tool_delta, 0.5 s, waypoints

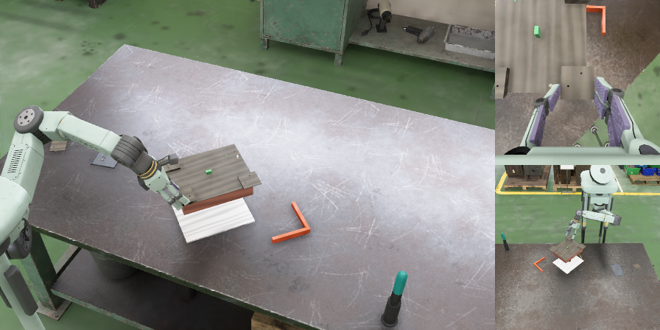R -226 1229 1168, 44 88 18, 38 0 -93, 58. Base. Camera 1448, -1 69 73, 100 1 0

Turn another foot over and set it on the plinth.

R498500503501500501492 B500500500
